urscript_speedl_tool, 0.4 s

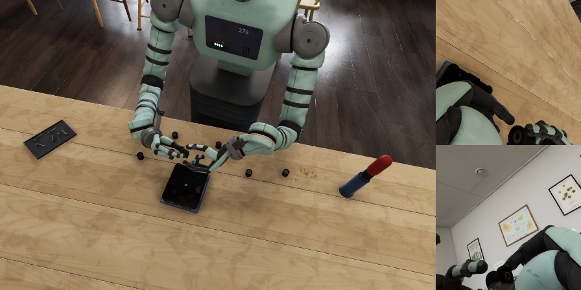R -52 594 354, 95 1 -32, -26 -57 -78, 4, tips 13 28 104, 13 53 105, 5 38 53. L -37 595 348, -96 -1 28, 16 -82 55, 21, tips 13 -16 105, 13 -63 106, 5 -36 62. Base. Camera 1554, 6 84 54, 100 -7 0

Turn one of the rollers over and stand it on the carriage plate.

speedl(in_tool([0.000, 0.000, 0.000, 0.00, 0.00, 0.00]), a=5) # right
rq_move(255) # right
set_thumb([0.000, 0.000, 0.000]) # right
set_index([0.000, 0.000, 0.000]) # right
set_middle([0.000, 0.000, 0.000]) # right
speedl(in_tool([0.000, 0.001, 0.011, 0.00, 0.00, 0.00]), a=5) # left
rq_move(201) # left
set_thumb([0.000, -0.010, 0.000]) # left
set_index([-0.002, 0.010, 0.000]) # left
set_middle([0.000, 0.000, 0.000]) # left
set_base([0.000, 0.000, 0.000])
